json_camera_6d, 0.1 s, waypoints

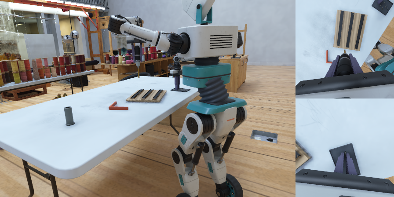R 264 -92 1774, 5 96 26, 87 -17 47, 9. L -69 -261 1383, 5 96 27, 100 -6 3, 37. Base. Camera 409, -5 -96 -26
{"right": {"position": [0.264, -0.092, 1.774], "rotation": [-0.495, -0.206, 0.844, 0.868, -0.174, 0.466], "gripper": 0.009}, "left": {"position": [-0.069, -0.261, 1.383], "rotation": [-0.046, -0.264, 0.963, 0.998, -0.062, 0.031], "gripper": 0.037}, "base": [0.000, 0.000, 0.000]}

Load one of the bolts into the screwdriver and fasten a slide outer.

{"right": {"position": [0.264, -0.090, 1.775], "rotation": [-0.493, -0.205, 0.846, 0.869, -0.172, 0.464], "gripper": 0.000}, "left": {"position": [-0.069, -0.262, 1.383], "rotation": [-0.038, -0.260, 0.965, 0.998, -0.059, 0.024], "gripper": 0.010}, "base": [0.000, 0.000, 0.000]}
